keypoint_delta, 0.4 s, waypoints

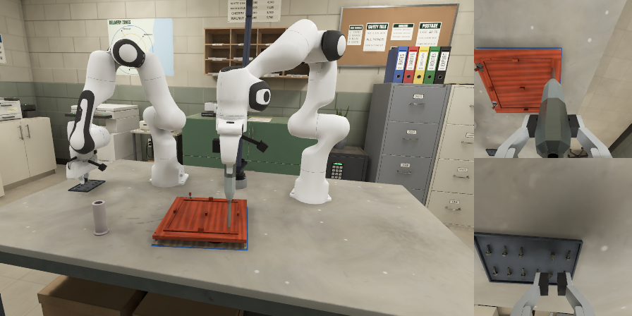R -706 449 1219, 0 100 0, -1 0 -100, 10. L -13 234 785, 0 100 0, -4 0 -100, 34. Camera 494, 1 25 97, 100 -3 0

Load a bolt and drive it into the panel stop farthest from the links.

R500500500 L501511501501500534499501466
